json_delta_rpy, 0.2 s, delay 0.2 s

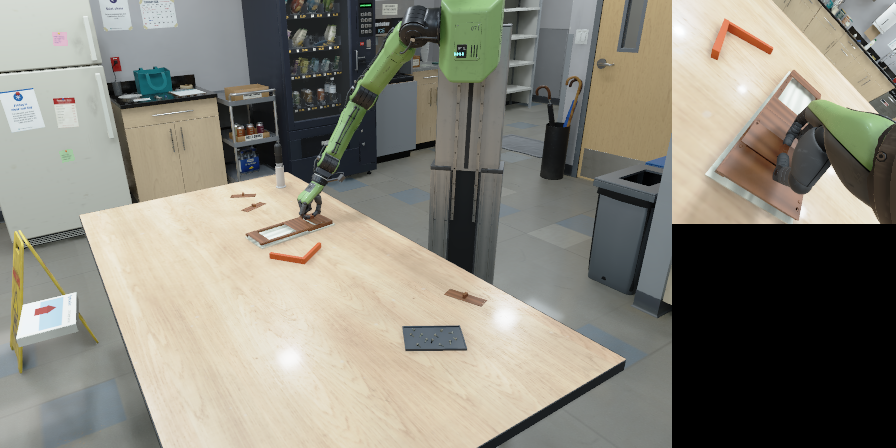R 143 -549 26, -6 -4 -100, 85 -53 -3, 4, tips 18 33 106, 19 60 108, 6 45 63, -10 43 56. Base. Camera 1805 180 778, -86 -32 -40, -34 94 -4

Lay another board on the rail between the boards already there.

{"arm": {"position": {"x": 0.2, "y": -0.1, "z": -1.7}, "grip": 0.00}}
